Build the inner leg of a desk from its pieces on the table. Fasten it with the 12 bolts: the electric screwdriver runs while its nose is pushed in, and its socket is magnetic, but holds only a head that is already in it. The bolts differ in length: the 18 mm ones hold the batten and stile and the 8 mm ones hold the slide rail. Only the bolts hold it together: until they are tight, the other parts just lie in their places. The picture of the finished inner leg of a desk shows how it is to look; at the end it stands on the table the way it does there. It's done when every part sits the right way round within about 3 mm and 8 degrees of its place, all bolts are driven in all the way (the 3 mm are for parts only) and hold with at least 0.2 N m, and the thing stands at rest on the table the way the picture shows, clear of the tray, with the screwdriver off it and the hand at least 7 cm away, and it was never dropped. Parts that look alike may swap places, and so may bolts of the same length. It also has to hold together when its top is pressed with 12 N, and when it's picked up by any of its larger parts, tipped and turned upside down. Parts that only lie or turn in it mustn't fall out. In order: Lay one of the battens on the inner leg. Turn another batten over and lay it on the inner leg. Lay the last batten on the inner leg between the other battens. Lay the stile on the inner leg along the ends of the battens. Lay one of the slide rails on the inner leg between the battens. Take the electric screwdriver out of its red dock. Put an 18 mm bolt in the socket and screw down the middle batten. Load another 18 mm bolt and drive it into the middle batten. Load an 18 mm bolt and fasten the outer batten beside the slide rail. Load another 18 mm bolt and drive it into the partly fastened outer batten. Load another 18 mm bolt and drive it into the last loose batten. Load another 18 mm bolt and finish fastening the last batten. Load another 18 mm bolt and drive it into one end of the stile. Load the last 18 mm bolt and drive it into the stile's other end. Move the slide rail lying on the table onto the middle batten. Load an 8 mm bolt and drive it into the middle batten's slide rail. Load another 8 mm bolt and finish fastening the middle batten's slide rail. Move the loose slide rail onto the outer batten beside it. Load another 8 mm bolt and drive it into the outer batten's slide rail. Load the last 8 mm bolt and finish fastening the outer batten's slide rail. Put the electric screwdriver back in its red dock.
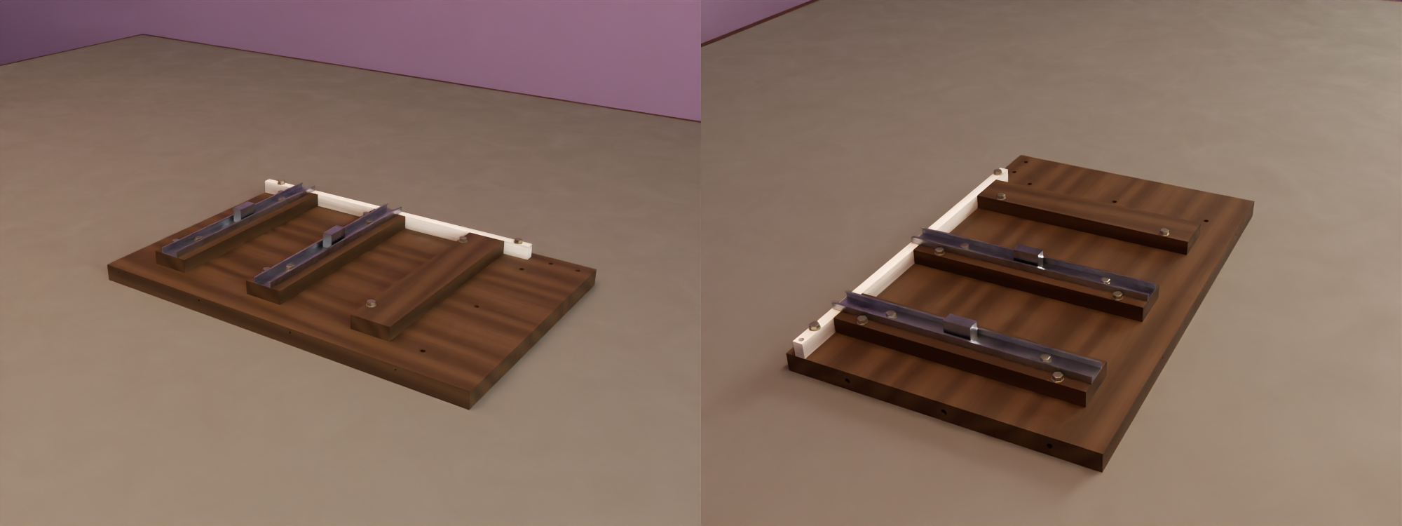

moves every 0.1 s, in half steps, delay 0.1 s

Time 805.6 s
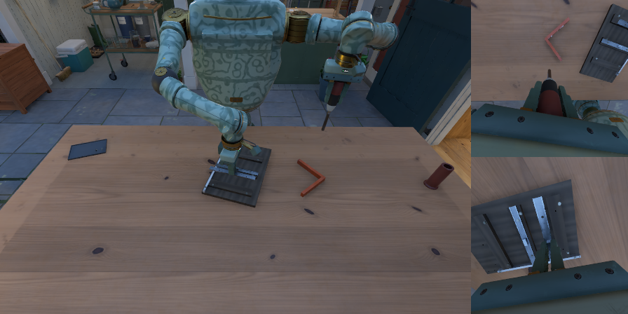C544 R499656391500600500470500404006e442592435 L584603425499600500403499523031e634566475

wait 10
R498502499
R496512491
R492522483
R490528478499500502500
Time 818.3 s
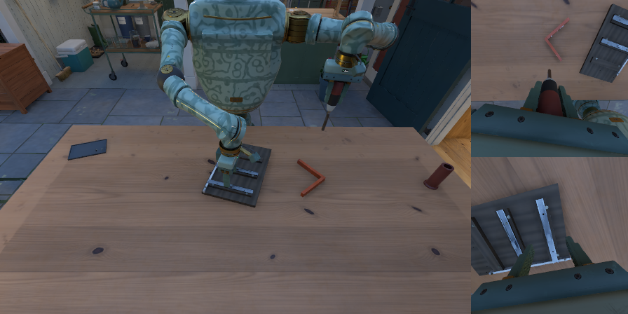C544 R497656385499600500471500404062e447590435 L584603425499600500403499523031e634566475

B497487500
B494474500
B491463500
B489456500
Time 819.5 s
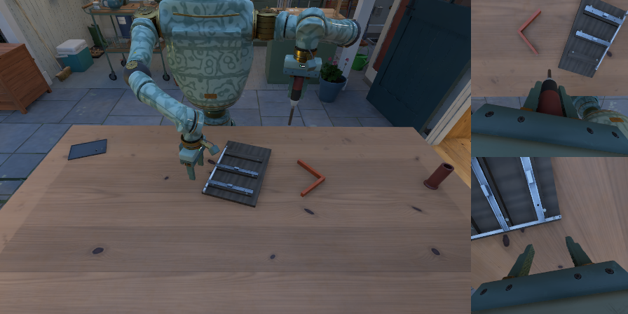C544 R467657392499600500471500404062e417590443 L554603432499600500403499523031e603566482

hold
hold
hold
hold
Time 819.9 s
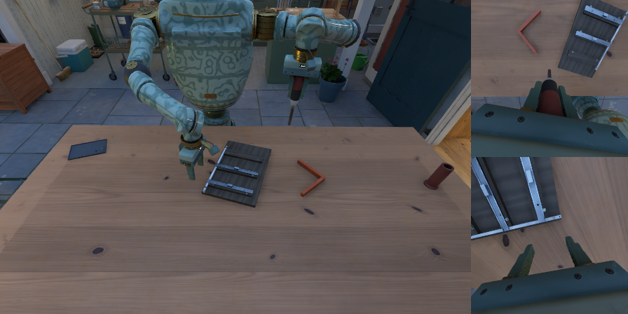C544 R467656392499600500471500404062e417590443 L554603432499600500403499523031e603566482

hold
hold
hold
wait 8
R499490502 L491496499
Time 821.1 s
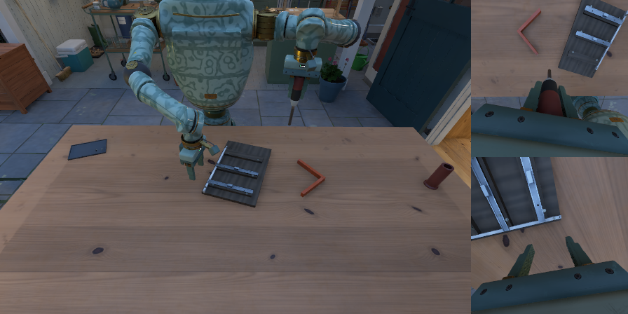C544 R467656392499600500471500404062e417590443 L554603432499600500403499523031e604566482

R500474500 L478496498
R499450502 L455496496
R498426503 L431494493500502500500
R497408505 L414492491
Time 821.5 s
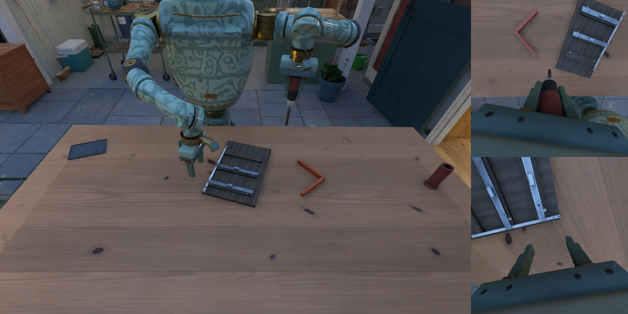C544 R467649392499600500471500404062e414584441 L547603431500600500403500523031e600565475

R497398505 L403490490
R496398502 L398490491
R496406502502502501500 L395492492499502502500
R487424506500514500500 L395492492
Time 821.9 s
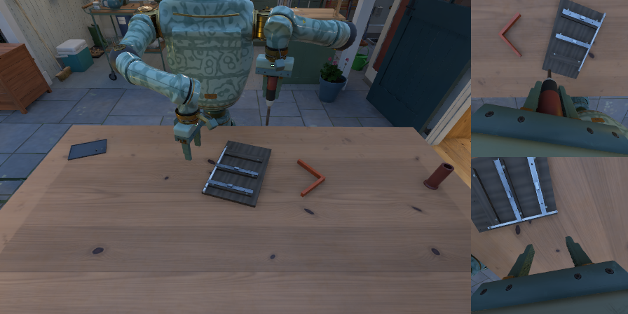C544 R466628393499600500470499404062e412571439 L526601429500600500403500524031e587562460

R471448513500530500500 L396494493
R452474520500546500500e447502502 L398494491
R440494524500560500500 L403494490499502502500
R435508526500568500500 L406494489
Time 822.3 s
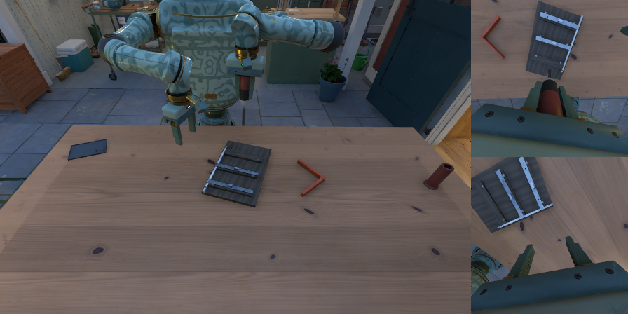C544 R459618396499600500446499416062e401570440 L504601427500600500403500525031e569559448

R432512526500570500500 L407494487
R434512527500570500500 L404494488500502500500
R434508527500570500500 L400492488
R434508527500568500500 L397490488
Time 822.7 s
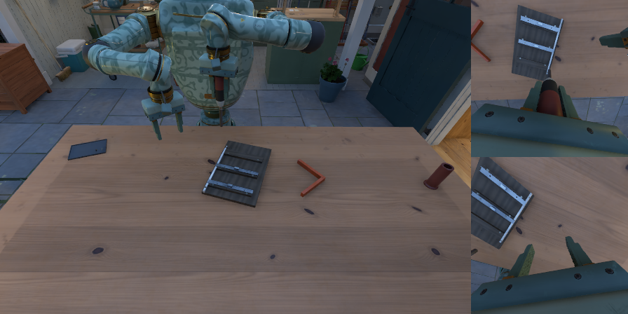C544 R445621402499600499411499454062e385575444 L483600425500600501403500526031e550556441

R433510529500568500500e443530528 L399492489
R434510530500570500500e441522532 L405494491498502503500
R434512530500570500500 L412494490
R434512530502568501500 L427494493
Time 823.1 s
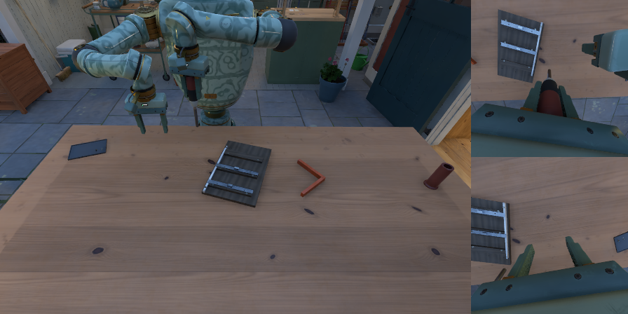C544 R430623408499600499400500505062e372580452 L462599423499600501404499527031e529555440

R433510529502568501500 L445494494
R436508528500568500500 L467494496
R438508528500566500500e450506542 L487496499
R439508526500564500500
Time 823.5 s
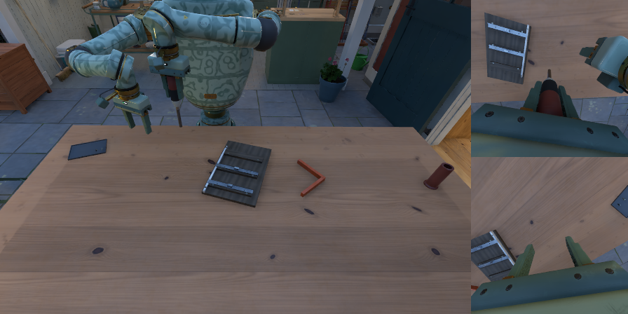C544 R416625414499600499416500554062e361583461 L451598422499600500404499527031e521555441

R438508528500566500500
R436508528500568500500
R433506529500570500500
R433508529502570501500
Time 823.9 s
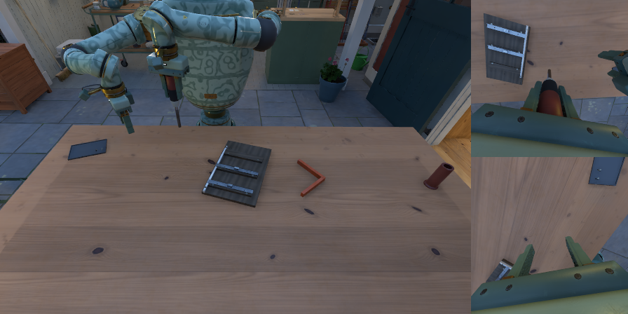C544 R402627420500600499452500588062e351585472 L451598421499600500404499527031e521555441

R434510527502568501500
R434512527500568500500
R436512528500568500500
R436512528500570500500
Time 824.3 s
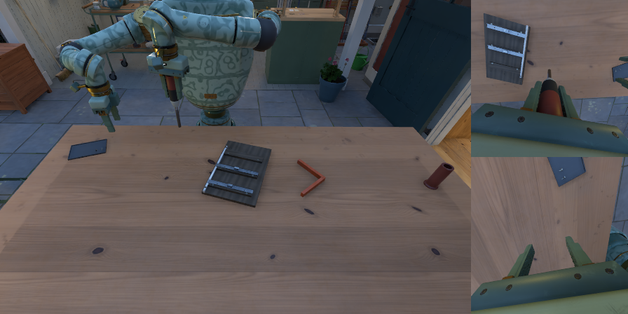C544 R388630425500600500503500600062e344586484 L451598421499600500404499527031e521555441

R434510527500570500500
R434508527500568500500
R433510529500568500500
R433510529500570500500
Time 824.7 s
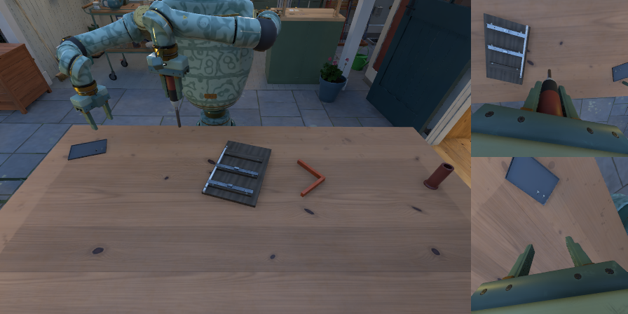C544 R374632431500600500552500585062e339584496 L451598421499600500404499527031e521555441

R433510529500570500500
R440514524500562500495
R451526522500552500500
R466546514500536500479
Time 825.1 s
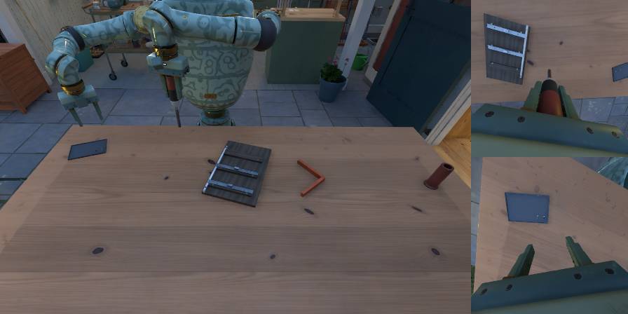C544 R360635437500600500586500550057e335577506 L451598422499600500404499527031e521555441

R481572507500520500500
R492590505500508500479e503524495
R498594503
R499580502499500502494
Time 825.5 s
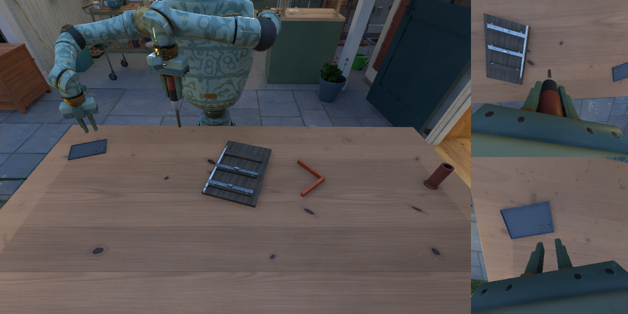C544 R356652438500600500593500538016e336582506 L451599422499600500404499527031e521556440

R501556503
R499532502
hold
hold
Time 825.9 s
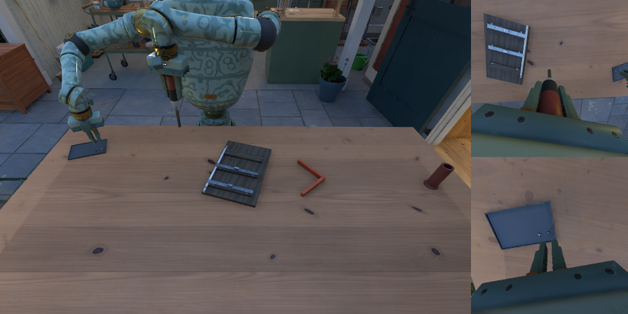C544 R356663438500600500593500538010e337586505 L451598422499600500404499527031e521555440

hold
hold
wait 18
R502500501500500500503
R501510498500502500500
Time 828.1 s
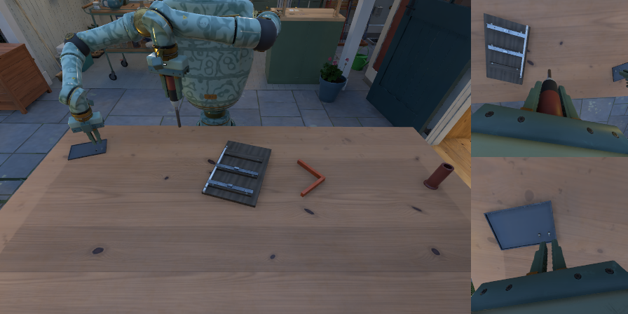C544 R356663438500600500593500538013e337586505 L451598421499600500404499527031e521555440

R500524496500506500495
R500536496500510500500
R501542498500510500500
R500536500
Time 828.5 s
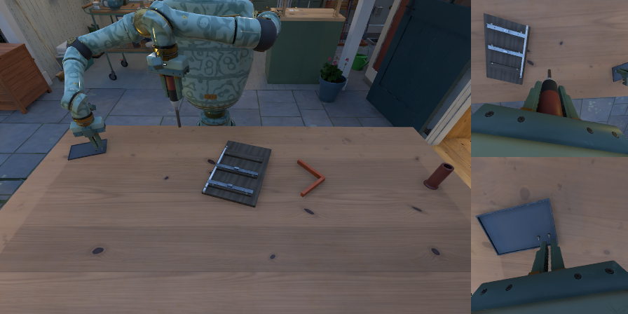C544 R356670437500600500595500532007e339591504 L451598421499600500404499527031e521555440

R499522502500502500500
R500510500
R500504500
hold
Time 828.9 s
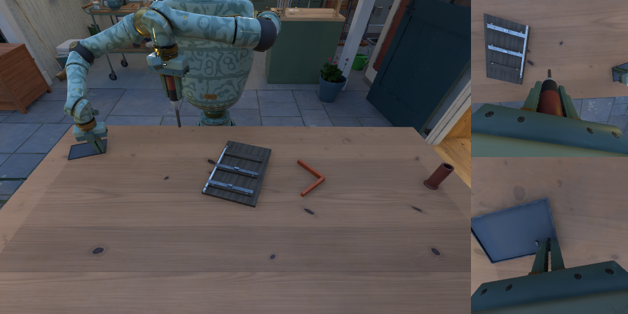C544 R356674437500600501595500532007e339593503 L451598421499600500404499527031e521555440

hold
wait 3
R499500502500500500493
R501500503
R502498501498500499500
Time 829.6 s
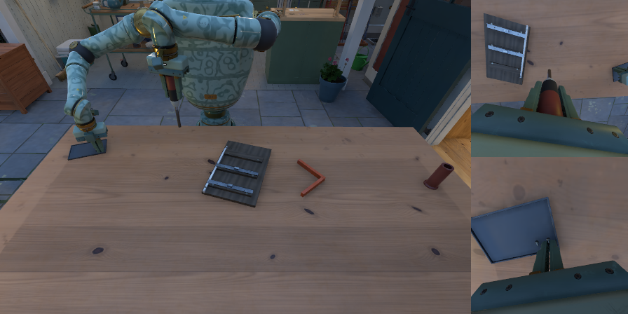C544 R355674437500600501595500532002e339593503 L451598421499600500404499527031e521555440

R502498501
hold
hold
hold
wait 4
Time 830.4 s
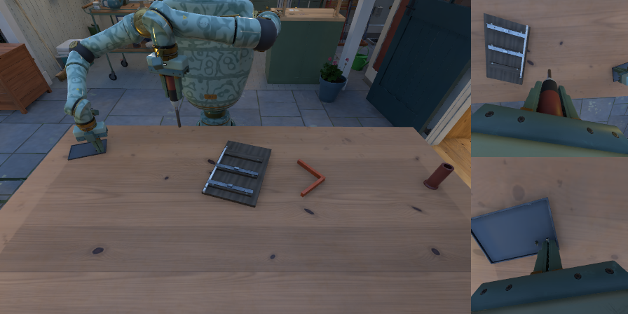C544 R356674438500600500595500532002e339593504 L451598421499600500404499527031e521555440

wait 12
L501496503498502499500
R500488500 L500496500498512499500
R499472502 L499498497500524500500
R504452500498494499500 L498500499500532500500
R514438499498486496500 L498500499500534500500
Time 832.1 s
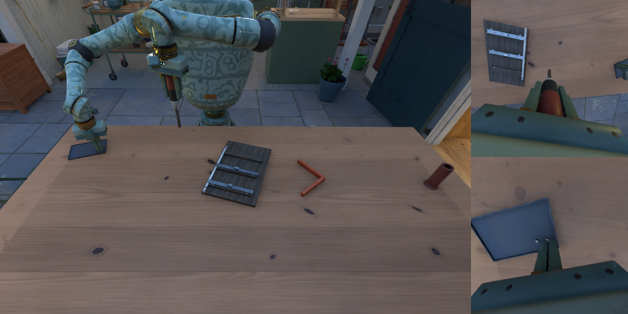C544 R356670438500600500595500532002e338590505 L451598421499600500408499539031e520557440

R528446496494470491500 L498498499500524500500
R542464493490452487500 L500498500
R549478493486442484500
R554484493482438484500 L502498501500500500500
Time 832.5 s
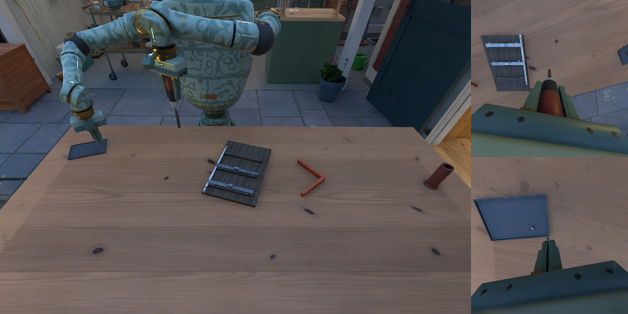C544 R363660436508600495582496557002e337585506 L450599421499600500414499551031e519558440

R556488492478436486500
R557488491475436487500
R557486491474436489500
R557486491471438489500
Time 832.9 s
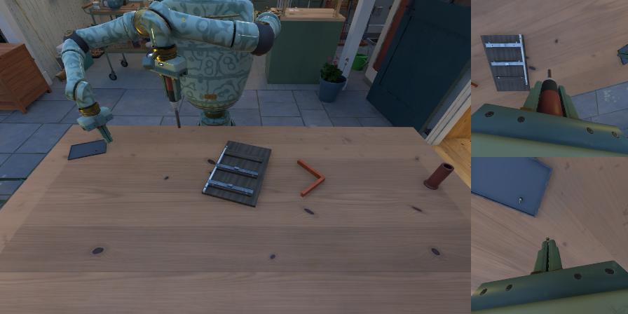C544 R375657434523596486546502589002e336584507 L451599421499600500414499551031e519558440

R556484492470440491500
R555484491468440492500
R553484490464440494500
R555486491463442496500
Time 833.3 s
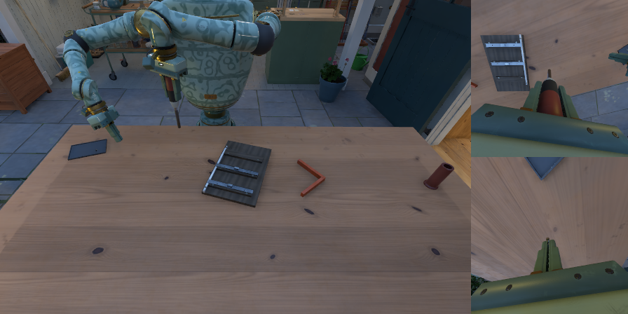C544 R387654432537590478503523597002e336584507 L451599421499600500414499551031e519558440

R557486491460444496500
R559484492457444497500
R558484493456446499500
R557484495455448501500
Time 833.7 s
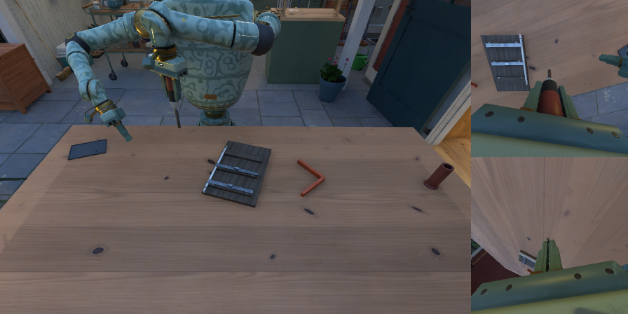C544 R399651430550581470464551578002e337587507 L451599421499600500414499551031e519558440

R557484495452450501500
R555484494450450502500
R554486493449454504500
R555486494447456505500
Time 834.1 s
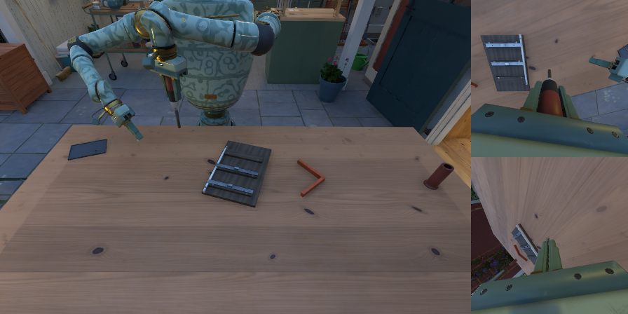C544 R411648429561570463441571537002e338592507 L451599421499600500414499551031e519558440

R555484494446458504500
R556482492445460506500
R556482492442462507500
R555480494441464508500e515526491
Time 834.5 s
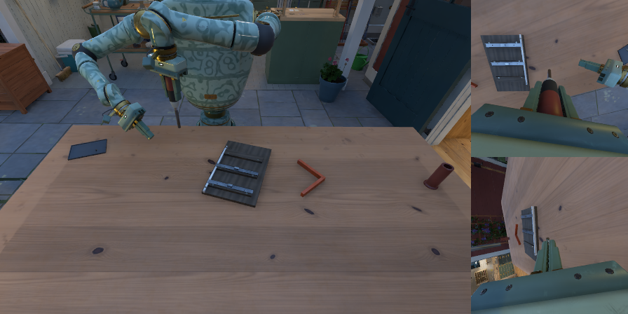C544 R423645427570557457433573486002e341599505 L451599421499600500414499551031e519558440

R554482493440468510500
R552482492437470511500
R552482492437472511500
R553482490437474511500
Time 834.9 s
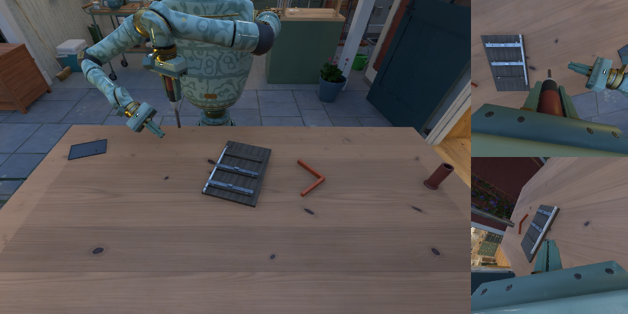C544 R435641425578542453437550441002e345605503 L451599421499600500414499551031e519558440

R552482492437478511500
R548482494437480511500
R539486498450484509500
R526488500465490507500
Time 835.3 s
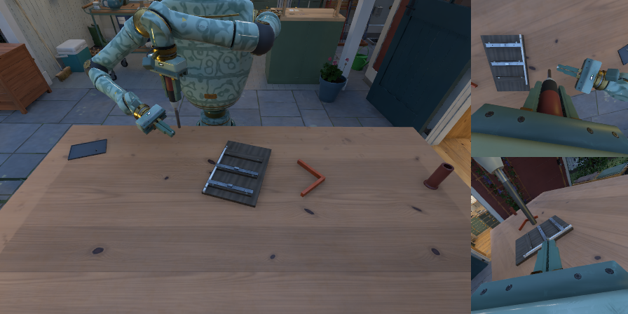C544 R445638423583526450446512417002e350612501 L451599421499600500414499551031e519558440

R513494501481496505500
R504496500
R502498501
hold
